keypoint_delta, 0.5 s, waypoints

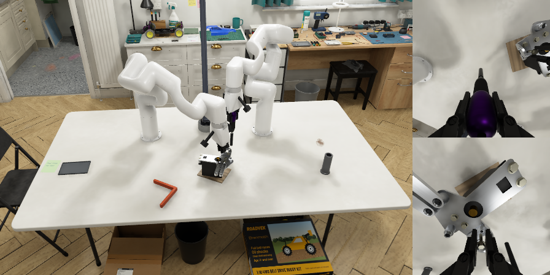R 59 1024 1367, 10 99 10, -57 -3 82, 13. L 119 940 1519, 0 100 0, -73 0 -69, 35. Camera 1938, -1 58 82, 100 2 0

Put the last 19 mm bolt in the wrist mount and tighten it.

R498502501492500511508501489 L500499500526500524474500476
